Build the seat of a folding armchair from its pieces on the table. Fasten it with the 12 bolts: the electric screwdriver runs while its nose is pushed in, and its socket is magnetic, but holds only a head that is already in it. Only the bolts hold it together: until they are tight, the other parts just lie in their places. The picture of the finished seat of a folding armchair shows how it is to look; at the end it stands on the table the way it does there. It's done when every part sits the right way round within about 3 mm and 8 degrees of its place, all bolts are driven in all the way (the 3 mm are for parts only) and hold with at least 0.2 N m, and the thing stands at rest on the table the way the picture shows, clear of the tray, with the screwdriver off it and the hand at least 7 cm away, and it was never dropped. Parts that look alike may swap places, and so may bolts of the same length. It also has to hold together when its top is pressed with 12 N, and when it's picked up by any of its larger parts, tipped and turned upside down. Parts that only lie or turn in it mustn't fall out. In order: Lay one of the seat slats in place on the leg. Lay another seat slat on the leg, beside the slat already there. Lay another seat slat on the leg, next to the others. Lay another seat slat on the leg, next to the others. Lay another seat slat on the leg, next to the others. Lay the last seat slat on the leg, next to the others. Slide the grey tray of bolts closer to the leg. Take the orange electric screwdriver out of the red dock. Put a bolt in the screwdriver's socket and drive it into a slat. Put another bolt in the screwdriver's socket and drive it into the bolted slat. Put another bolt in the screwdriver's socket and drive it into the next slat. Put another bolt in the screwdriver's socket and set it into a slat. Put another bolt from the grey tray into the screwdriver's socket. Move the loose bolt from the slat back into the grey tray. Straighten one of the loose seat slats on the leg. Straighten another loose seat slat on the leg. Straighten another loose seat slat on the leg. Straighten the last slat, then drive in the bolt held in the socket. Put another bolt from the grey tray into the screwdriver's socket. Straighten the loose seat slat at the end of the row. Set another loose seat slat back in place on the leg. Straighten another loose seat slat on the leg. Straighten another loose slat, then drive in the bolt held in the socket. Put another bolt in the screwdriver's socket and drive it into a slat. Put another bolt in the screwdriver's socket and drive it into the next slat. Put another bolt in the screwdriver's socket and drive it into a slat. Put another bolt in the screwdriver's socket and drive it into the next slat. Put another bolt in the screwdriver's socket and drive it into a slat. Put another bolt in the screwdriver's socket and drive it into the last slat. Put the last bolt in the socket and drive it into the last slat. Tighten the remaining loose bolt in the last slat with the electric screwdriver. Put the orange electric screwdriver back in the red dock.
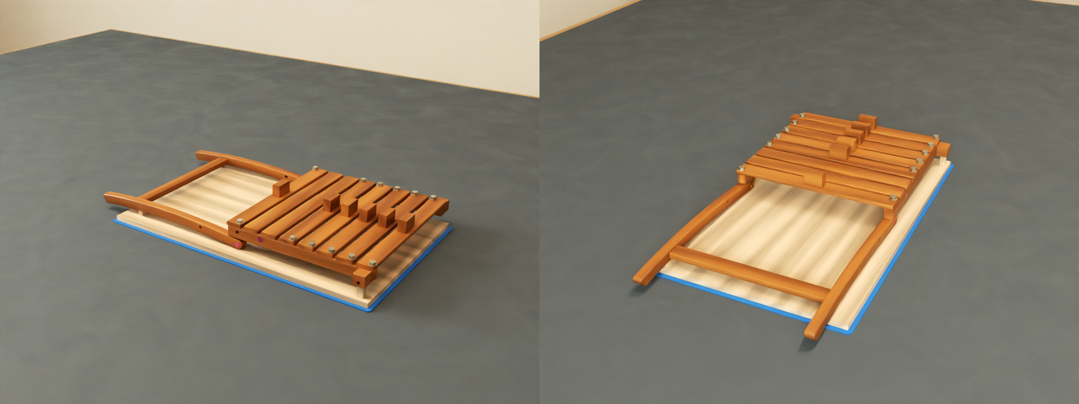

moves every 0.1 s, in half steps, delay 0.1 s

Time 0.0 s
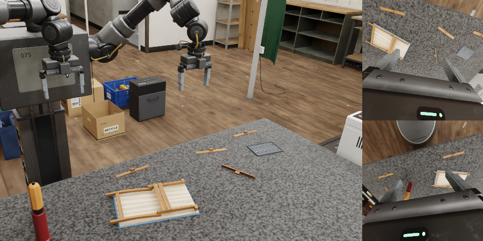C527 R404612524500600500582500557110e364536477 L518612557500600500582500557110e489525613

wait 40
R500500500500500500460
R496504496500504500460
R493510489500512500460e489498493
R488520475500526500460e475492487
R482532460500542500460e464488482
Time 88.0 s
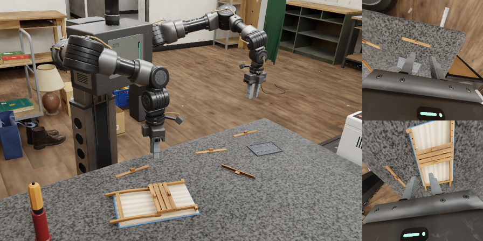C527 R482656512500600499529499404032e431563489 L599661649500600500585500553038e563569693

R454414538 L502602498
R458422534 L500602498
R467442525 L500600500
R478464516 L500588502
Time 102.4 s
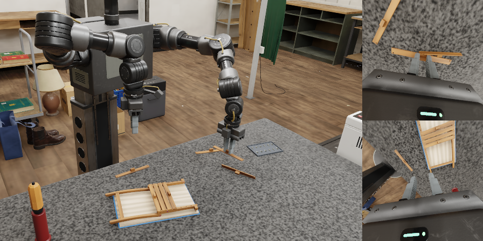C527 R465639516500600500523500403032e413550491 L561686562500600500573500431017e550586616

hold
R496500500 L498498496 B500500493
R484500494500504500500 L490498483500504500500 B500500481
R465500486500508500500 L476500461500508500500 B500500466
R450500481500512500500 L463500444500510498500 B500500453
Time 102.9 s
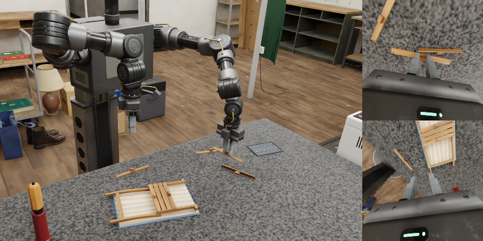C527 R460639514499600500518500402032e403551491 L557686555499600500569500427017e546587606

R442500482500512498500 L456498439500512498500 B500500442
R447500489500512498500 L457498447500512498500 B500500435
R456498498500510500500 L466498460500510500500 B500500429
R470498503500506502500 L475498473500508500500 B500500428
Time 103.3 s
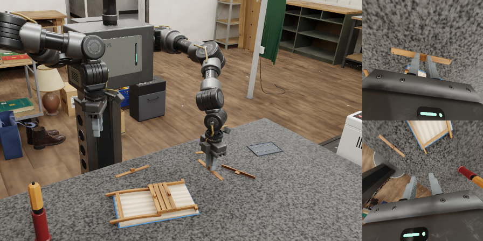C527 R426639507500600500491500400032e364552497 L531686521500600500548500412017e526590574

R482500502 L485500486 B500500431
R498500502 L496500498 B500500434
R510498499 L509500507498498500500 B500500442
R524498498500496500500 L524500517498494500500 B500500452
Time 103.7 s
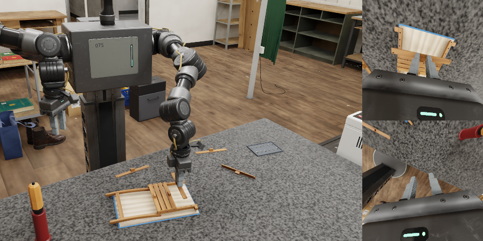C527 R396639509500600500469500405032e336553511 L501686498500600500526500403017e510590553

R537498496500492500500 L540500524500492502500 B500500466
R549500493500490500500 L555500530500490502500e559484516 B500500479
R557500490500488500500e554490485 L563500532500488502500
R558500488500488500500 L561502532500488500500
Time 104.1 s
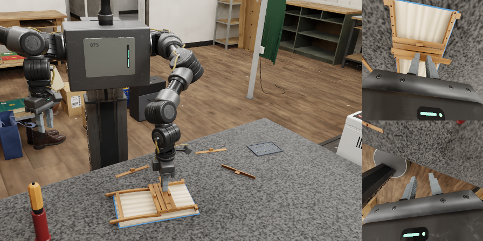C527 R391639510500600500465500406032e336551514 L497685496500600500522500403017e515587550

R545500492500490500500 L549502529500490500500
R527496495500494500500 L528494517500494500500
R508500499 L509498511
R500500500500498500500 L502500504
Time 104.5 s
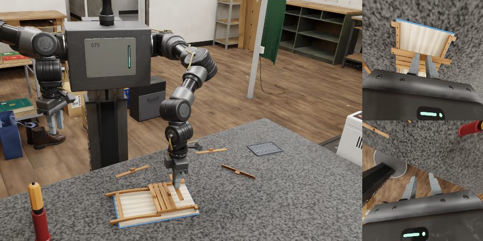C527 R400639509499600500471500404032e342551513 L505686501499600500528500404017e523587553

R500500500
hold
hold
hold
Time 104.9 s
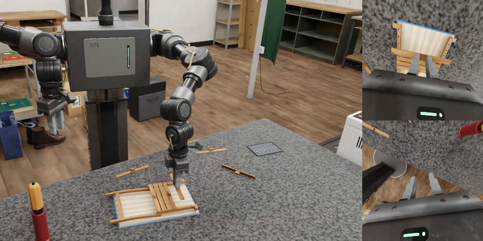C527 R400639508499600500472500404032e342551513 L506686501500600500528500404017e523587553

hold
hold
hold
hold
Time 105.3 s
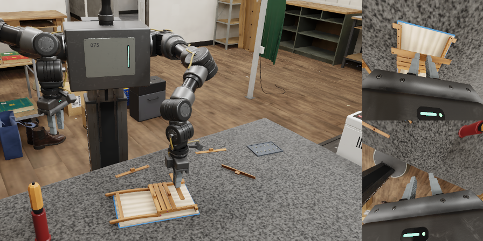C527 R400639509499600500472500404032e342551513 L506686501500600500528500404017e523587553

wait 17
L500502500
L496512500
L490526499
L490536501
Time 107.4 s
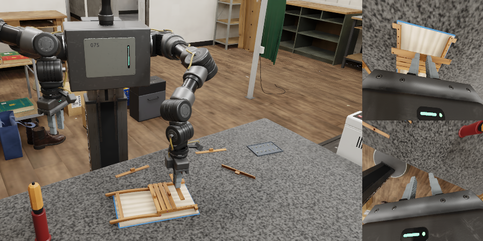C527 R400639509499600500472500404032e342551513 L505687501500600500528500404017e523588553

L492536499
L496528500
L498518500
L500512502
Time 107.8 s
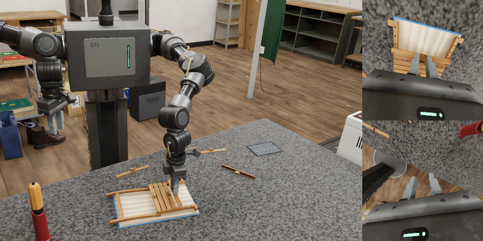C527 R400639508499600500472500404032e342551513 L504694501500600500528500404017e521593552

L498510502
L498508502
L500502500
hold
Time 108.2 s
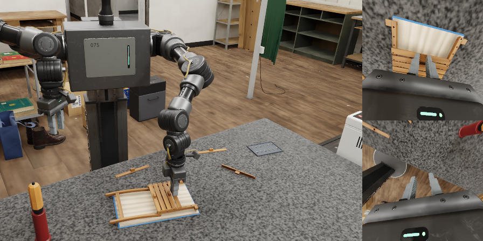C527 R400639509500600500472500404032e342551513 L504696501500600500528500404017e520594552

hold
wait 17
L500502500500500500515
hold
hold
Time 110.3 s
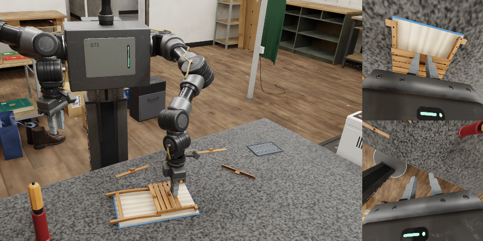C527 R400639509499600500472500404032e342551513 L504696501500600500528500404024e521594552

hold
L500498500
L500488500
L500476502
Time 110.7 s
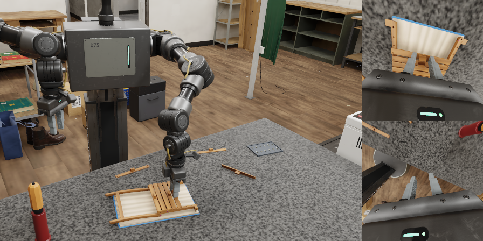C527 R400639508499600500472500404032e342551513 L504696501500600500528500404032e521595552

L500468500
L500466500
L502474500
hold
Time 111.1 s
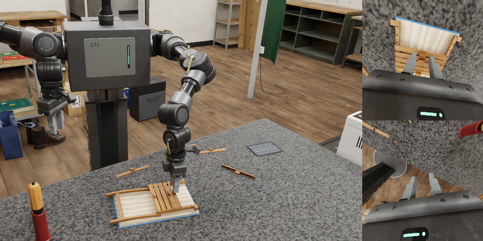C527 R400639509499600500472500404032e342551513 L504689501500600499528499404032e522590553

hold
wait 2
L498500500
hold
hold
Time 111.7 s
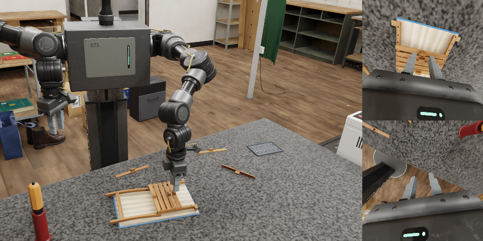C527 R400639509499600500472500404032e342551513 L504689501500600500528500404032e522590552

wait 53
L502498500
L508490505500498500500
L517480510500496500506
L532472519500492500500
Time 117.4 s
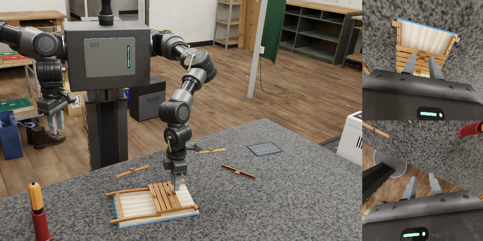C527 R400639508500600500472500404032e342551513 L505687502500600500530500404032e524588553

L549468531500488500500
L566480547500480500500e570474539
L577492558500474500500
L586502565502472500500
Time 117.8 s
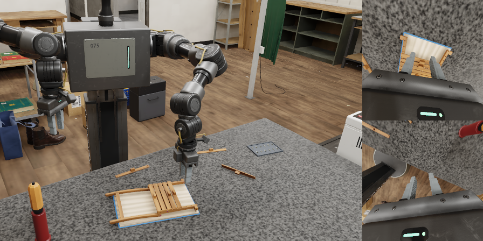C527 R400639509499600500472500404032e342552513 L517683510500600499541499409038e537584561

L590500563500470502500
L594504566500470502500
L594504564502470500500
L590506563502470500500e562498563
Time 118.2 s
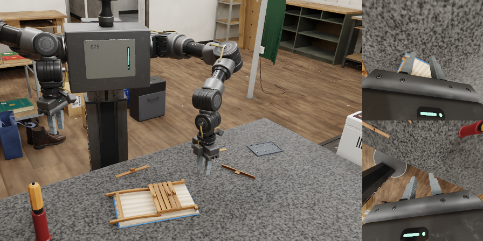C527 R400639509499600500472500404032e342551513 L535684523500600499559500419038e554584574

L586508565502470500500
L584508565500470500500
L584508565500470500500
L582510561500470500500
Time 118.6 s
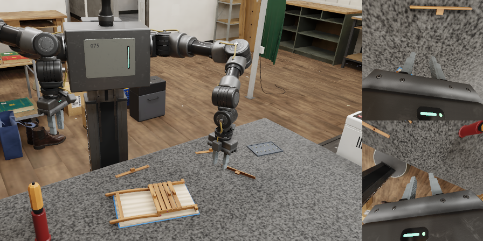C527 R400639509499600500471500404032e342551513 L552685536499600500575500434038e565585588

L579514554500474500500e535506556
L572522545500482498500
L561526536500490498500
L543530528
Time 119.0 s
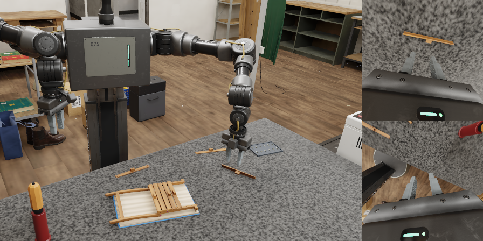C527 R400639509499600500472500404032e343550512 L567689546500600500583500444038e571587598

L528524519
L513514509500500500500
L506506505
hold
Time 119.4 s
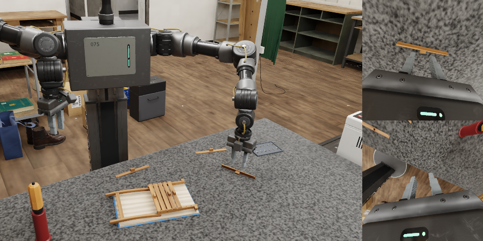C527 R400639509499600500472500404032e342550512 L571693548500600500583500445038e572589600

hold
hold
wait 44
L498504498
L495512491
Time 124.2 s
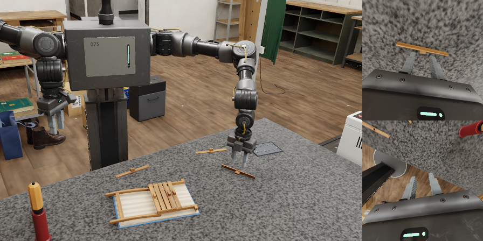C527 R400639509499600500472500404032e342550512 L571693548500600500583500445038e572589600

L491522487500498500500
L492530483
L493534487500498500500
L497530494
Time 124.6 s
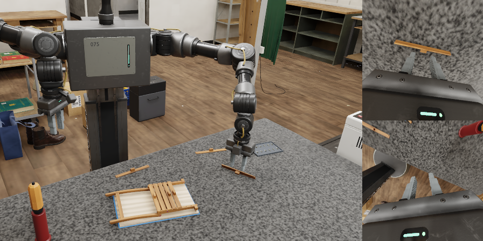C527 R400639509499600500472500404032e342550512 L569698546500600500584500446038e570593596

L502524504
L507512511
L511504515
L510500517
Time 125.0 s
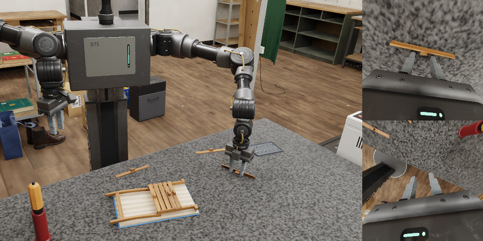C527 R400639509499600500472500404032e342550512 L570702547500600500584500446038e570595596

L510500517
L511500515e510506519
L512500517
L510498517
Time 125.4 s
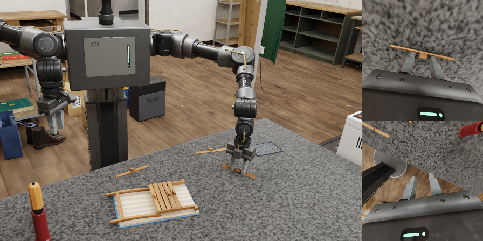C527 R400639509499600500472500404032e342552513 L572702550500600500584500446038e572596600

L507496513
L503500508
hold
hold
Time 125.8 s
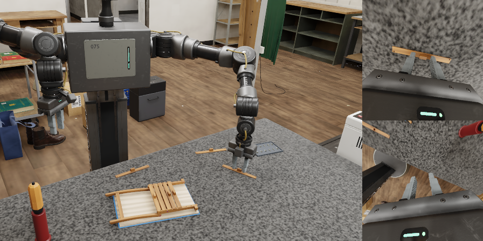C527 R400639509499600500471500404032e342551513 L573701552500600500584500446038e573595602

L500500500
hold
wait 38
L500504500
L502508500500500500462
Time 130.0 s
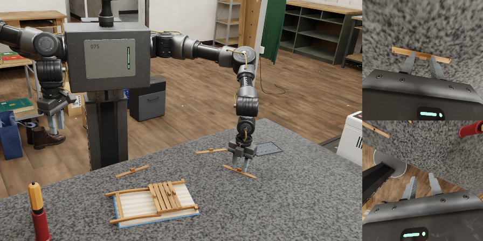C527 R400639509499600500472500404032e342551513 L573702552500600500584500446038e573596602

hold
hold
hold
hold
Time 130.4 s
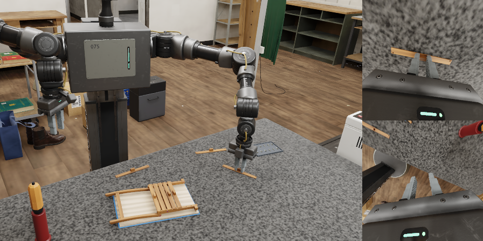C527 R400639509499600500472500404032e342551513 L574703552500600500584500446017e573596602

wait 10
L498494500
L494484497500502500500
L487468489500504500500
L474446481500506500500
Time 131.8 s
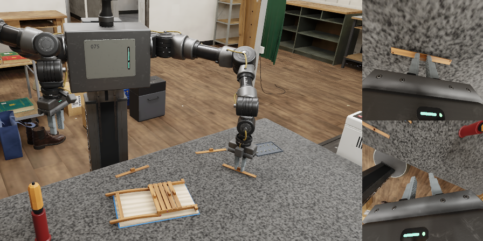C527 R400639509499600500472500404032e342551513 L573701552500600500584500445017e573595602

L459440470500510500500
L444452456500518500500
L433468447502524500500
L425476442502526500500e464480438
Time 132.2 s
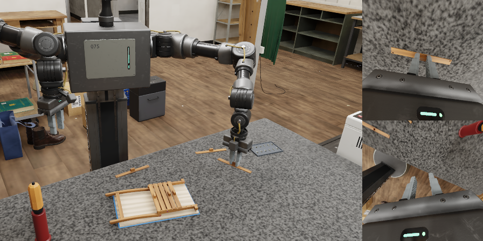C527 R400639509499600500471500404032e342551513 L564691545500600500578500438017e571590599

Re500500500 L419480442500528500500
L415482443500528500500
L413480441500528500500
L413488441500528500500
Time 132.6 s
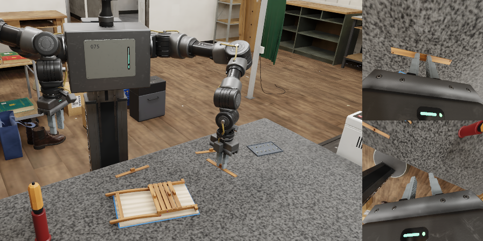C527 R400639509499600500471500404032e342551513 L546686532500600500563500422017e561586582

L416486439500528500500
L420488438500528500500
L424486438498528500500
L421486442498528502500
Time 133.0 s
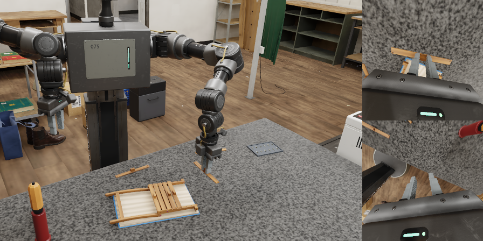C527 R400639508499600500472500404032e342551513 L530684519500600500547500412017e549585569

L421486444500528502500
L427490444500524500500
L435500449500520500500
L444516458498512500500
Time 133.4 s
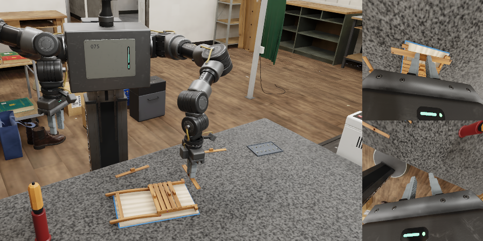C527 R400639509499600500472500404032e342551513 L517682509500600500533500405017e539585562

L455526469498506500500
L470526477
L482518484
hold
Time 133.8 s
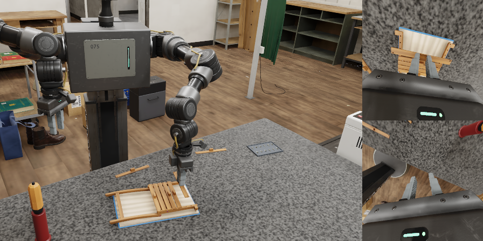C527 R400639508499600500472500404032e342551513 L508686503500600500529500404017e527590555

hold
hold
hold
L500500500
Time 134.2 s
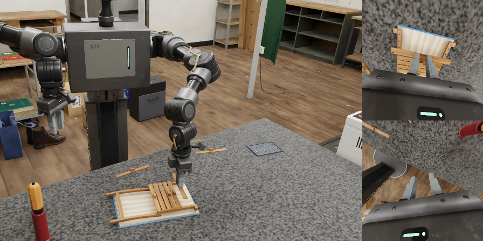C527 R400639509499600500472500404032e342551513 L508687503500600500529500404017e527590555

hold
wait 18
L500506500
L500518500e490506495
Re500500500 L500528500
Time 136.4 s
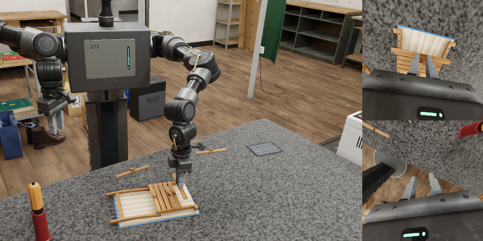C527 R400639509499600500472500404032e342551513 L508688502500600500529500404017e526591554

L500534498500498500500
L500532502
L500518498
L500516500
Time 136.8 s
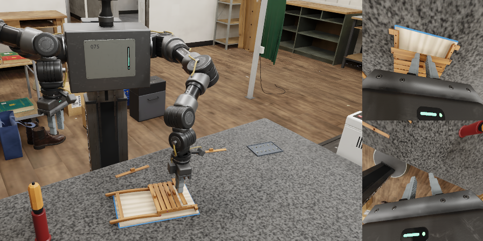C527 R400639508499600500472500404032e342551513 L508694502499600500530500404017e525595554

L500514500
L502510500
hold
hold
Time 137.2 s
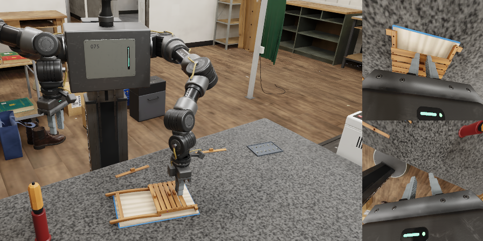C527 R400639509500600500471500404032e342551513 L508696502499600500529500404017e525596554

hold
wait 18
L502502500500500500515
hold
hold
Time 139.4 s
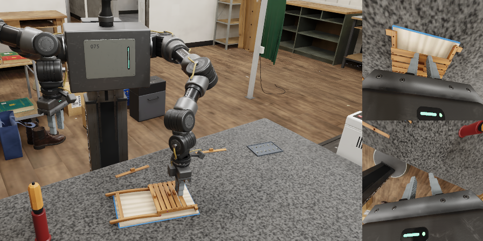C527 R400639509499600500472500404032e342551513 L508696502499600500529500404032e525596554

L500500500
L500496500
L498486500
L498474500
L498468500
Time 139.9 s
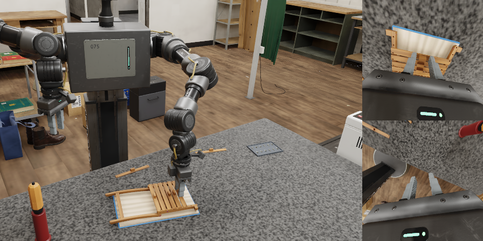C527 R400639508499600500472500404032e342551513 L508694502499600500529500404032e525595554

L500470500e502472500
L500480500
hold
L500500502
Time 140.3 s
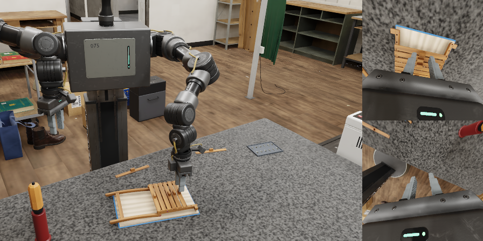C527 R400639509500600500472500404032e342551513 L508689502500600500529500404032e526591554

hold
hold
hold
hold
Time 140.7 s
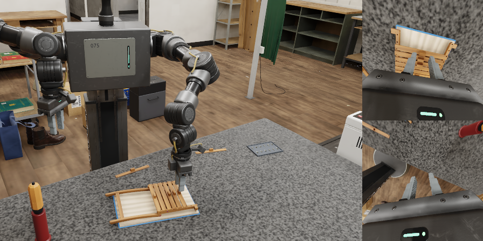C527 R400639509499600500472500404032e342551513 L508689502499600500529500404032e526591554

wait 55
L498496502
L493488507500504500500
L484478517500508500506
L469470527500518500500
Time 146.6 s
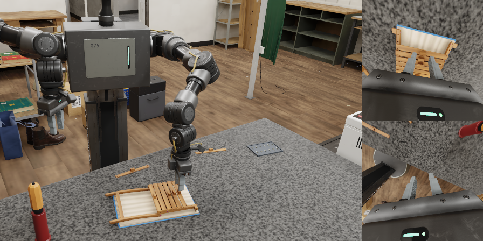C527 R400639508499600500472500404032e342551513 L507688503499600500528500404032e527589555

L454472540500530500500
L440482556500544500500
L431494567500556500500
L426500573500564500500e490480497
